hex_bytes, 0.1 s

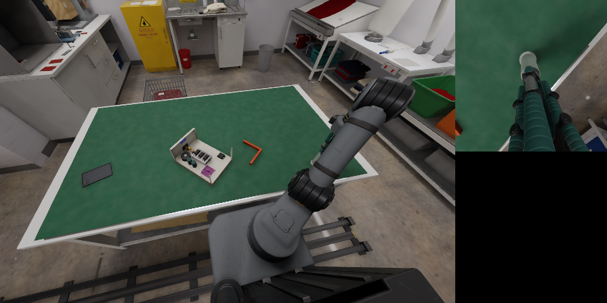R 518 633 482, 0 100 0, 100 0 -5, 30. Base. Camera 765, 0 80 60, 100 0 0

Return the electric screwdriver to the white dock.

8008008008008008008C2800800800
